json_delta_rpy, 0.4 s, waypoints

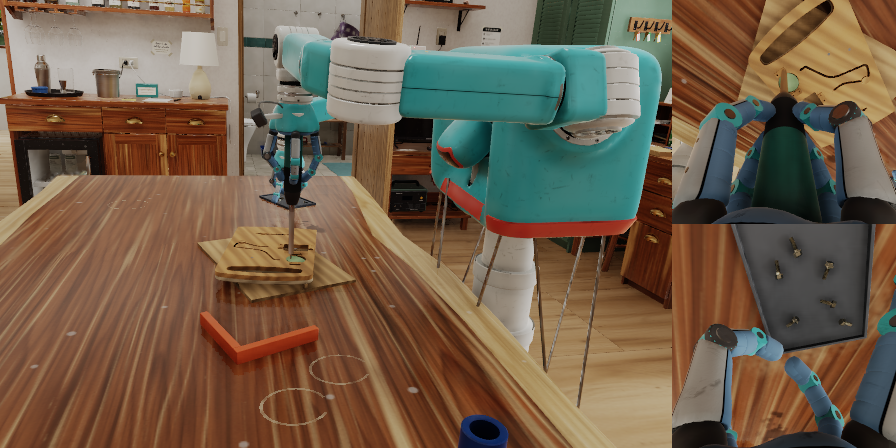R 426 -468 796, -1 -3 -100, -91 41 0, 8, tips 0 -11 111, 96 0 108, 0 10 111, -93 0 111. L 437 28 961, 0 -1 -100, 100 3 0, 24, tips 0 19 123, 19 0 123, 0 -19 123, -19 0 123. Base. Camera 477 953 1166, -12 -95 -30, -99 12 5

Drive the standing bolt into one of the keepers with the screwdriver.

{"right": {"position": {"x": 0.0, "y": -0.1, "z": -0.2}, "thumb": {"thumb_x": 0.0, "thumb_y": 0.0, "thumb_z": -0.1}, "index": {"index_x": 0.8, "index_y": 0.0, "index_z": -0.4}, "middle": {"middle_x": 0.0, "middle_y": 0.1, "middle_z": 0.0}, "ring": {"ring_x": -3.2, "ring_y": 0.0, "ring_z": -3.1}}, "left": {"position": {"x": -0.2, "y": 0.4, "z": -4.4}, "rotation": {"roll": 0.0, "pitch": -0.2, "yaw": 0.1}, "grip": 0.08, "thumb": {"thumb_x": 1.0, "thumb_y": -27.0, "thumb_z": -17.5}, "index": {"index_x": -37.0, "index_y": -5.0, "index_z": -26.0}, "middle": {"middle_x": 4.0, "middle_y": 40.0, "middle_z": -33.0}, "ring": {"ring_x": 38.9, "ring_y": -4.0, "ring_z": -32.8}}, "base": {"forward": 0.1, "left": 0.0, "turn_left": 0.0}}
